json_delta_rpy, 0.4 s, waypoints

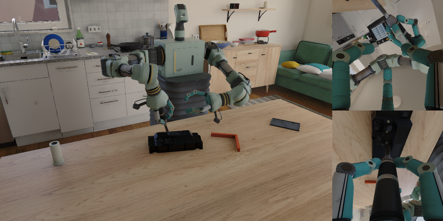R 521 -334 169, -16 34 -93, -74 58 34, 23, tips 0 -21 145, 18 10 145, -15 8 144. L 521 -210 203, -27 -95 -14, 96 -27 -3, 54, tips 0 35 147, 30 -17 147, -30 -17 147. Base. Camera 1375 -708 625, -83 38 -41, 42 91 -1

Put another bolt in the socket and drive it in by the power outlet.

{"right": {"position": {"x": -0.9, "y": 1.0, "z": 6.1}, "rotation": {"roll": -0.7, "pitch": -0.1, "yaw": 0.0}, "grip": 0.06, "thumb": {"thumb_x": 1.0, "thumb_y": 21.9, "thumb_z": -11.8}, "index": {"index_x": -25.2, "index_y": -18.8, "index_z": -18.0}, "middle": {"middle_x": 21.0, "middle_y": -14.1, "middle_z": -15.0}}, "left": {"position": {"x": 0.1, "y": -0.2, "z": -0.1}, "thumb": {"thumb_x": 0.0, "thumb_y": 0.0, "thumb_z": 0.1}, "index": {"index_x": 0.4, "index_y": -0.1, "index_z": 0.1}, "middle": {"middle_x": 0.6, "middle_y": 0.4, "middle_z": 0.3}}, "base": {"forward": 0.0, "left": -0.1, "turn_left": 0.0}}
